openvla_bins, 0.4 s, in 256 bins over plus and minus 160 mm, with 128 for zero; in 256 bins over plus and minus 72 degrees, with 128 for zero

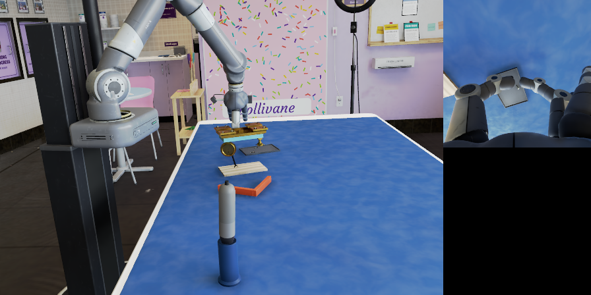R 64 -69 1701, 4 92 39, 9 -39 92, 8, tips 0 -17 158, 30 124 157, 0 14 160, -30 123 158. Base. Camera 504, -6 -96 -28

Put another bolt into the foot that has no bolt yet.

177 145 138 122 72 109 13 128 128 128 128 128 128 128 128 128 128 128 128 128 128 128
